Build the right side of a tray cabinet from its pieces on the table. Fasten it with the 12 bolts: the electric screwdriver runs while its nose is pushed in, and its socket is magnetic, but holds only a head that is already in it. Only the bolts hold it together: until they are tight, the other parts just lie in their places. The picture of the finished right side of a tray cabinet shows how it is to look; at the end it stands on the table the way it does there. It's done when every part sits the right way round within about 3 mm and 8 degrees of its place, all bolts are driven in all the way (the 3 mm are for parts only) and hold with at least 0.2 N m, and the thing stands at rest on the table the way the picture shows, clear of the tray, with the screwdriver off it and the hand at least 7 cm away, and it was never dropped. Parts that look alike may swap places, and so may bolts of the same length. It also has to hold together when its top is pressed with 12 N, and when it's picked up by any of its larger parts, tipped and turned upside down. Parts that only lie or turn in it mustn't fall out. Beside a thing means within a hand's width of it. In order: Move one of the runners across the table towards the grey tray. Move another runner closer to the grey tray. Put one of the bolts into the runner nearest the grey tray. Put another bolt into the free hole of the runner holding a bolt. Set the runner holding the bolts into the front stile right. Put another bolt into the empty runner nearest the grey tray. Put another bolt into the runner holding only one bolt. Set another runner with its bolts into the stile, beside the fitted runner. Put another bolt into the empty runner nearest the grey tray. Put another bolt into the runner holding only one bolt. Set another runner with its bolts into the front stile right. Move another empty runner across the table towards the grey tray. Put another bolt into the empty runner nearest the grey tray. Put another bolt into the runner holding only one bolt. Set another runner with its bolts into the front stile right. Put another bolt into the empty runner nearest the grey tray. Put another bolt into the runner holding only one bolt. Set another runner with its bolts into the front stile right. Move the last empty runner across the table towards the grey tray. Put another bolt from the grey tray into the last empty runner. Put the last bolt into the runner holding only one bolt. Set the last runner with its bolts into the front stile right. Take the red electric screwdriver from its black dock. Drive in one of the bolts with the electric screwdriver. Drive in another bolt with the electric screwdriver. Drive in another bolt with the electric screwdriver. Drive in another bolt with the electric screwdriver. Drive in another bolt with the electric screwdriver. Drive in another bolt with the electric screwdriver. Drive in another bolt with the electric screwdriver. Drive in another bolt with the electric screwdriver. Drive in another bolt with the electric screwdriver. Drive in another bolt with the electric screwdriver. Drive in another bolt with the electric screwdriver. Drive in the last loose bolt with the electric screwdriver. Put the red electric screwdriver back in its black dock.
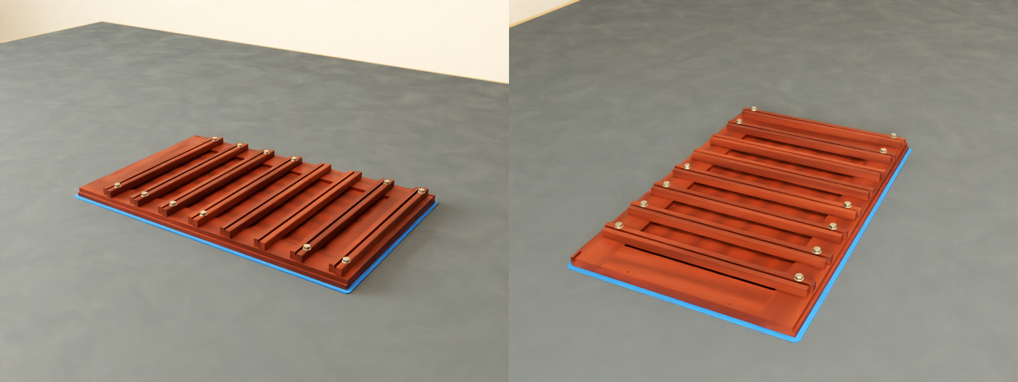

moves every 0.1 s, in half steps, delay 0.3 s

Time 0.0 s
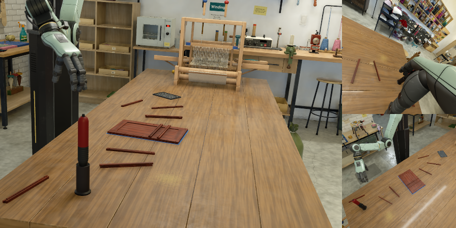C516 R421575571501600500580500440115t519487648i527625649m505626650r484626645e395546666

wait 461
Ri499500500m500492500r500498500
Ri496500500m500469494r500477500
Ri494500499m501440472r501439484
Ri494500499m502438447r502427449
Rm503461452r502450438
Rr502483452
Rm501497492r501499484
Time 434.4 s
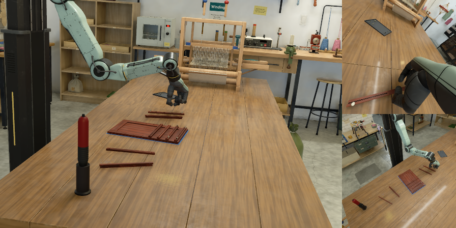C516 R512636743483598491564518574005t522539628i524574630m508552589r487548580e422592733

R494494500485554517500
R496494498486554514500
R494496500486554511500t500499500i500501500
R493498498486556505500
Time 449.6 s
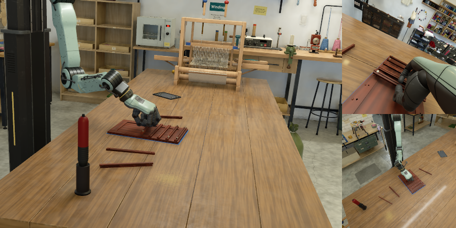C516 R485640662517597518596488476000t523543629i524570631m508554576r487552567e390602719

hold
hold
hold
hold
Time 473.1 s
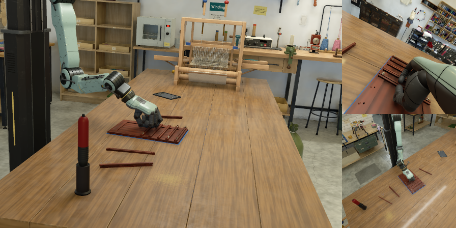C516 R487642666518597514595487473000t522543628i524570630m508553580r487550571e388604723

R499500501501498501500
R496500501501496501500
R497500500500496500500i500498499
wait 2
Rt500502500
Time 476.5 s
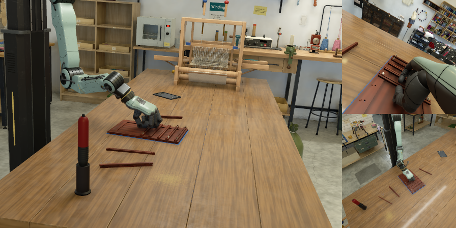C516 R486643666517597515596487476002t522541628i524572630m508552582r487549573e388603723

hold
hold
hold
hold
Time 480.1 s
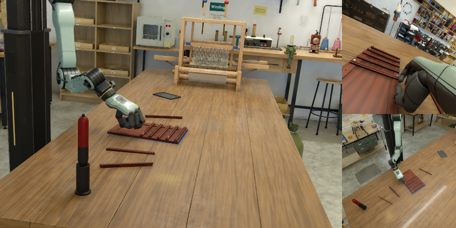C516 R469638643520597511589487456002t522540628i524572630m508552589r487548579e384603719

hold
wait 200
R500500497501502501500t500499500i499501500
R502498490503508503500
R503496477506516506500
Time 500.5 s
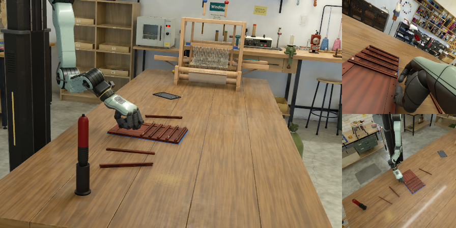C516 R468638643520597511589487456002t522540628i524572630m508552589r487548579e384603718

R505496462511528512500
R505494448514538514500t501498500i500502500
R507494441512546516500
R509496437510550516500
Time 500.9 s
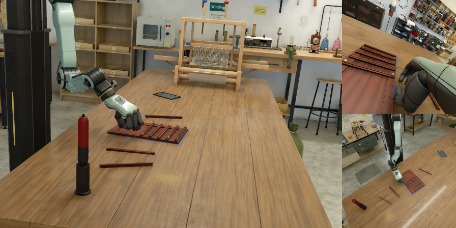C516 R468638639517598513585492447004t522540628i524573630m508552589r487548579e385603717

R509496434505554511500t500498500i500501500
R506496434501554510500i500501500
R506494434497554508500
R506488434494554506500
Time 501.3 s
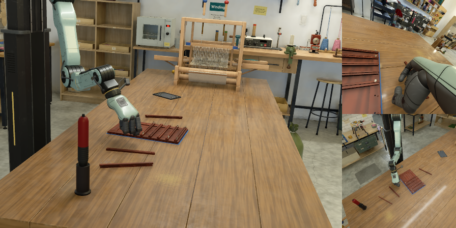C516 R470637626512598517561507421006t523538628i524575630m508552589r487548579e393599708

R509486434491554503500
R509486437487552501500
R505496448487544501500
R502510462489532500500
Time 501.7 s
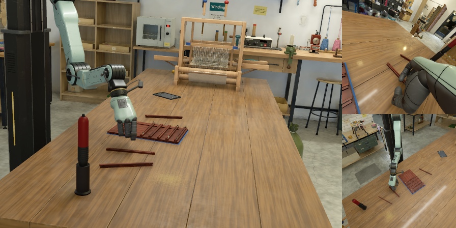C516 R471635610513598511523508403008t523537628i524576630m508552589r487548579e400594701

R500524480493518501500
R500526494
R500516500
hold
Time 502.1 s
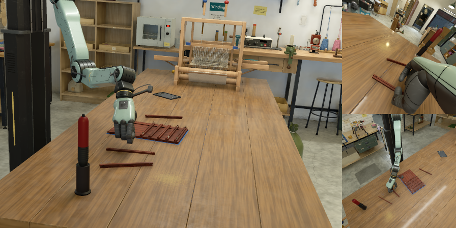C516 R472637599515599500493501400008t523537628i524576630m508552589r487548579e407589697

hold
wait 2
R500502500
hold
hold
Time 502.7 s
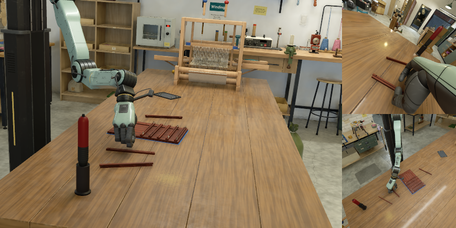C516 R472639599514599499493500400008t523537628i524576630m508552589r487548579e407589697

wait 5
R500508500
R499520501499500499500
R499526501
R500526500
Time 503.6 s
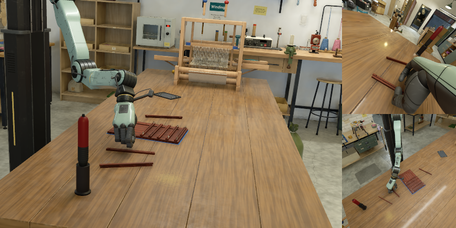C516 R472639599514599499493500400008t523537628i524576630m508552589r487548579e407589697

R500522500
R501518501
hold
R500502500t500500501
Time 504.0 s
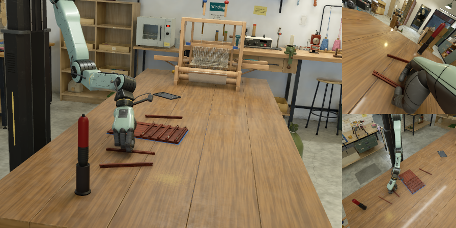C516 R472645599515599499493500400008t523537628i524576630m508552589r487548579e407590697

R500502500500498500500
hold
hold
hold
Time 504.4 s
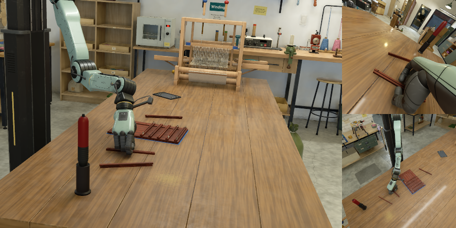C516 R472646599515599498493499400008t522537628i524576630m508552589r487548579e407590697

hold
Rt500501501i500498501
Rt500501500i500499500
Rt500503499i500497499m500500498r500500498
Rt501506497i501494497m500500496r500500496
Rt500506498
Rm500500496r500500496
Rt500503500i500497500m500500496r500500497
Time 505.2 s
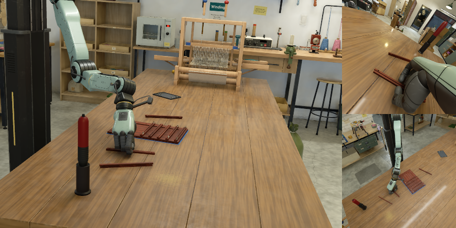C516 R472646599515599499494499400005t523539628i524574630m508552588r487548578e407590697

Rt500503499m500500496r500500497
Rt500504499i500496499m500500496r500501497
Rt500505499i501495499m500500496r500501497
Rr500501497
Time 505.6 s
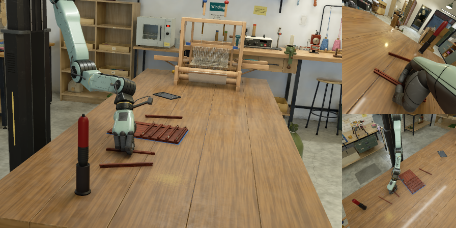C516 R472646599515599499494499400000t523543627i524570629m508552582r487548573e407590698

R500500500i501495498m500501497r500501497
Rt501506498i501494498
R500500500m500501498r500501498
Rm500501499r500502499
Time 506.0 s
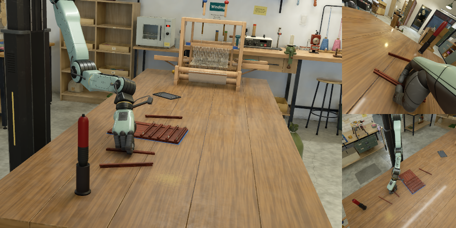C516 R472646599515599498494499400000t523543628i525570630m508552578r487549570e407590697

R500500500i501494497
R500498500
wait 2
R500498500
hold
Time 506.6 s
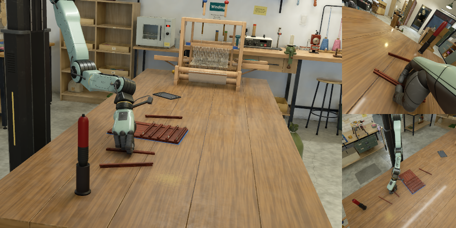C516 R472646599515599499494500400000t523543628i525570630m508554576r487552567e407590698

hold
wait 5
R500490500
R501476501
R505464514500498500500
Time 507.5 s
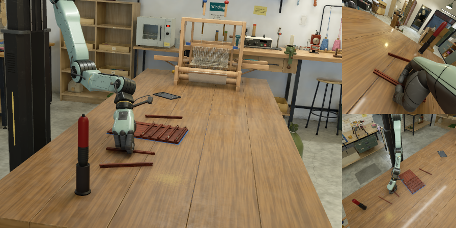C516 R472645599515599499494500400000t523543628i525570630m508554576r487552567e407590698

R513454534500492500500
R521456557500486500500
R526462577501482501500
R530474590503480500500
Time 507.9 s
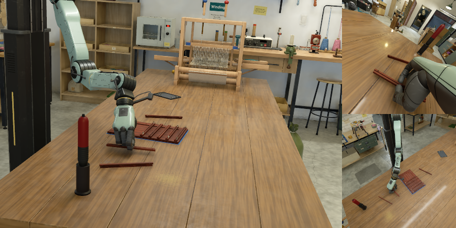C516 R473641601515599499494499400000t523543628i525570630m508554576r487552567e406590698

R533486596503478500500
R530498598501476501500
R530500598501476501500
R530502598503478500500
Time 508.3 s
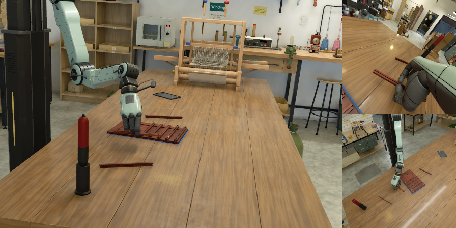C516 R478632616516599500507499400000t523543628i525570630m508554576r487552567e404595707

R527502598501478499500
R526500600501476499500
R524500601503476500500
R522500601503478500500
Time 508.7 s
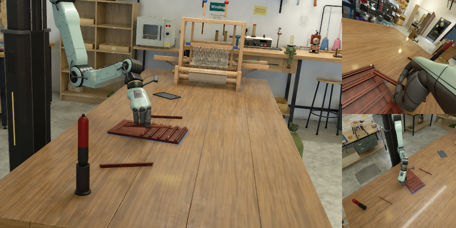C516 R485632641515599503526499403000t523543628i525570630m508554576r487552567e399600719

R520502602501478501500
R520502602501476501500
R519500601501476499500
R516500601501478499500
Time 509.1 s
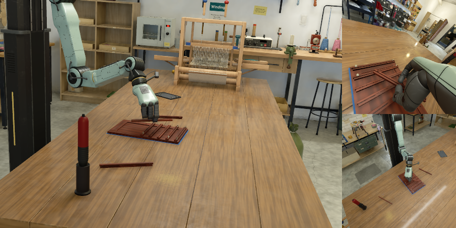C516 R490632660514599506540500408000t523543628i525570630m508554576r487552567e395602726

R515500599503478500500
R513500601503478500500
R515500602503476500500
R513502601503476500500
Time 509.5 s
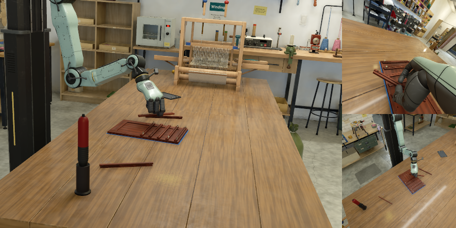C516 R493631683513599507555499417000t523543628i525570630m508554576r487552567e391604733

R513500601501476499500
R512500602500476500500
R510500601501476501500
R507500601503476500500
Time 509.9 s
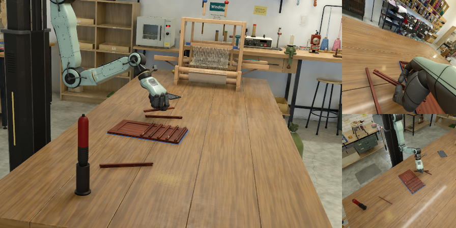C516 R496631708511599510570500429000t523543628i525570630m508554576r487552567e386605738

R506500602503476500500
R505500601503476500500
R505500601503476500500
R503502602501476499500
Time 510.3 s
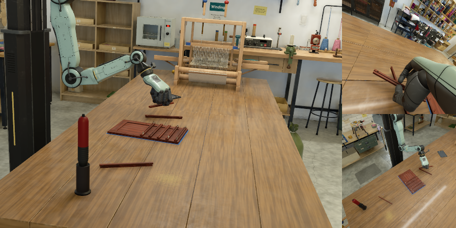C516 R498632731509599512582500442000t523543628i525570630m508554576r487552567e385605740

R503502602501476499500
R500512599503476500500
R501524596503476500500
R499538583501480501500
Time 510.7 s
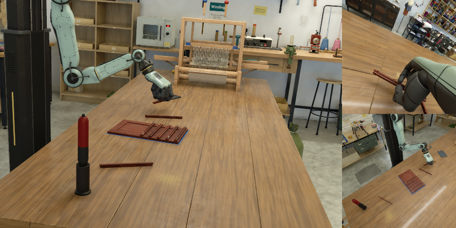C516 R498632753507599513591499458000t523543628i525570630m508554576r487552567e385605743

R498546565501484499500
R499548540501490499500
R498542516
R500526503
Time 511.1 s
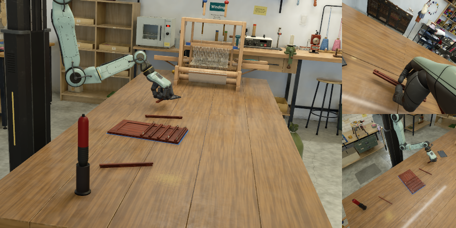C516 R498638773504599514596500473000t523543628i525570630m508554576r487552567e386605745

R499512499
hold
hold
hold
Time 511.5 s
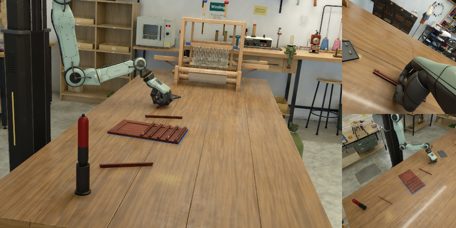C516 R498645777504599514597500476000t523543628i525570630m508554576r487552567e385605745

hold
Rt500504498i500496498
Rt500501500i500499500
Rt500499500i500501500
hold
Rt500498500i500502500
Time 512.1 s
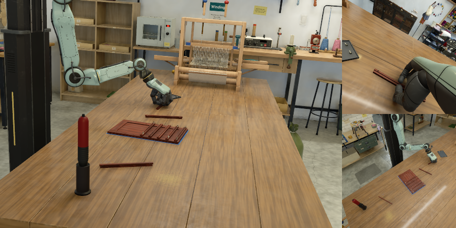C516 R498646776504599515597500476000t523543628i524570630m508554576r487552567e384605745

hold
Rt500496500i499504500
Ri499504500m500499505r500498504
Rt500497500m500499507r500499506
Rm500500507r500499506
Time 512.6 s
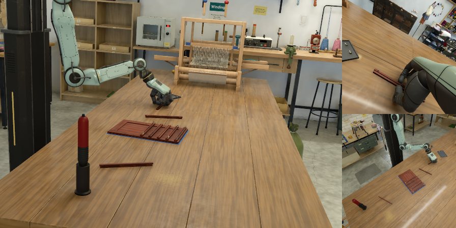C516 R498646776504599515597500476002t523541628i524571631m508554576r487552567e384605745

Rm500500507r500499507
Rm500500506
Rm499499505r500498505
Rm499500502
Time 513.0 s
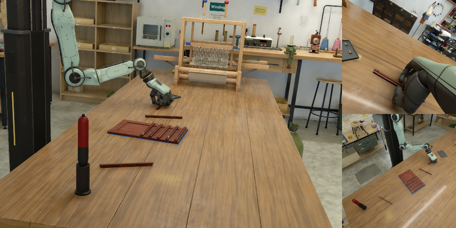C516 R498646776504599515597500476007t523538628i524575631m508553583r487550573e384605745

Rm500500502
Rm500500501
hold
hold
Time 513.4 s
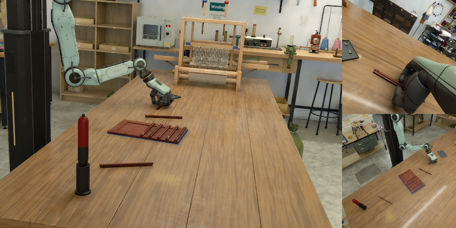C516 R498646776504599515597500476007t523537628i524576631m508552589r487548579e384605745

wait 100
R500498500
R501488501
R503476506500498500500t500501500i500499500
R509470521499494501500i500498499
R517470541496490501500t500502499i501497499m500500497r500501497
R525476564494484503500m500500496r500500496
R529482580493480504500
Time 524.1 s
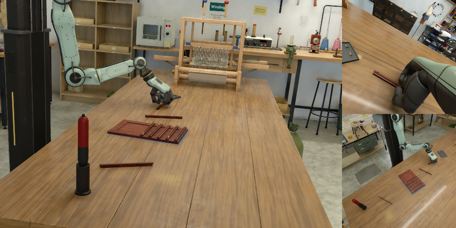C516 R498642778504599515597500477007t523538628i524575631m508552589r487548579e387605746

R533488587491480503500t500501500i500499500m500500496r500500497
R532496588491480503500m500500496r500501497
R529500588493478501500t500501500i500499500r500501497
R529502586493478501500t500501500i500499500m500500497r500501498
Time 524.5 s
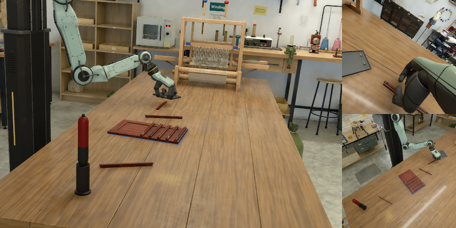C516 R504637792500600510599501489004t523539627i524573630m508552586r487548576e398602753

R524508574493482501500t500502500i500498500
R517516556496486498500r500501499
R509522530499492499500t500502500
R503524509t500502500i500498500
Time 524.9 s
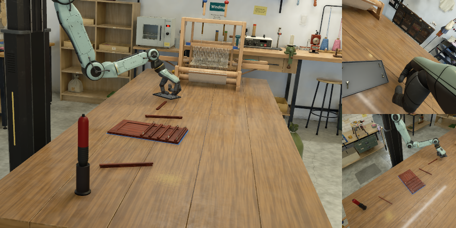C516 R509638809498600503600502504003t523540628i524572630m508552582r487549573e407598761

R500516500
R499506499t500502500
Ri500498500m500501500
Rt500502500
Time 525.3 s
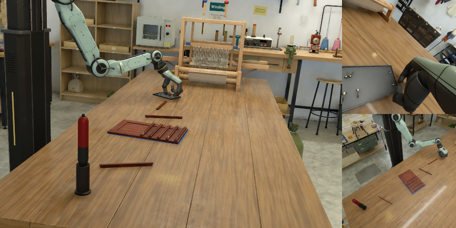C516 R512642817497600500599503510000t523542628i524570630m508552580r487550572e411595765

R500500500
Rt500502499i500498499
hold
hold
Rt500501500i500499500
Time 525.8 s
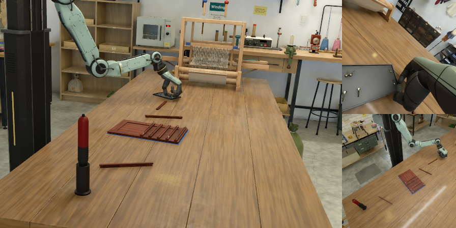C516 R511643817498600501599502510000t523545628i525568630m508553580r487550572e410596764

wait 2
Rt500501500i500499500
hold
Rt500501500i500499500
R500502500t500501500i500499500
R500506500
R500508500t500501500i500499500
R500506500
Rt500501500i500499500
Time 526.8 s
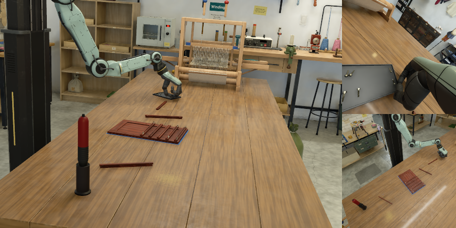C516 R512643817498600501599502510000t523547627i525565630m508553580r487550572e410596764

Ri500498499
Rt500501500
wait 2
R498500504i500499500
R498500510
R498500513t500501500
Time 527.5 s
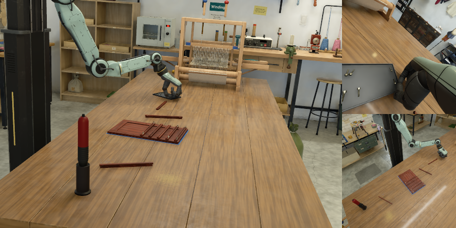C516 R512644817498600501599502510000t523548628i525564630m508553580r487550572e410596764

R500498511i500498499
R500500511
R500500511t500502499
R500500511
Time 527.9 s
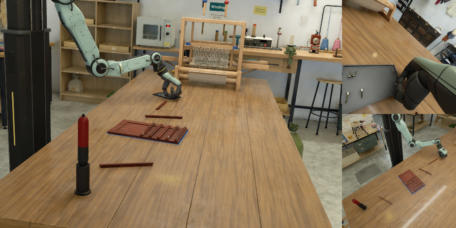C516 R511644819498600501599502510000t523548628i525565630m508553580r487550572e410595765

R498500513
R498500513
R498498513
R500498511
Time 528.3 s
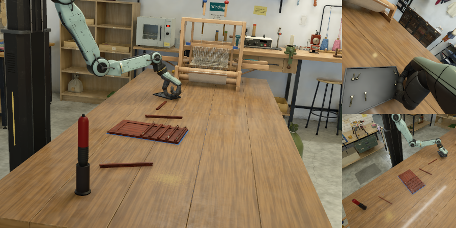C516 R511644822498600501599502510000t523548628i525564630m508553580r487550572e411594767

R500500511
R500494508
R500488503
R500484494t500501500i500500499m500500501r500499501
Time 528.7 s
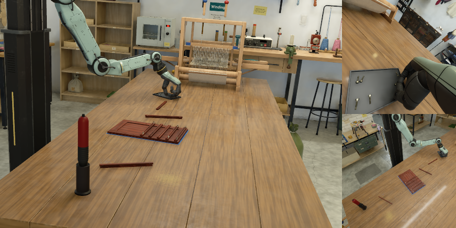C516 R511644825498600501599502510000t523548628i525564630m508553580r487550572e412594768

R499486484t500497500i500503500m500500503r500498504
R500492486t499495501i499505501m500499508r500498507
Ri499505501r500499507
Rt500496501m500500506
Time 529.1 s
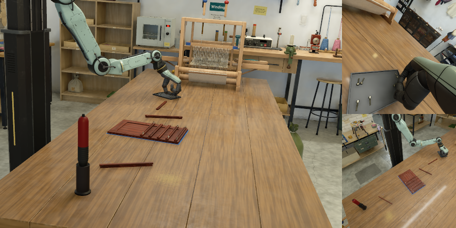C516 R511641824498600501599502510000t523548628i525565630m508553581r487549573e411594768

hold
hold
hold
hold
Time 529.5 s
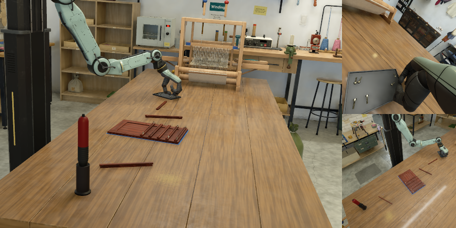C516 R511641823498600501599502510000t522543629i524570631m508552589r487548580e411594768

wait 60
R500498500499496501500
R501494501497488503500
R503490503497476506500
R506488503497464511500
R507486504495456513500
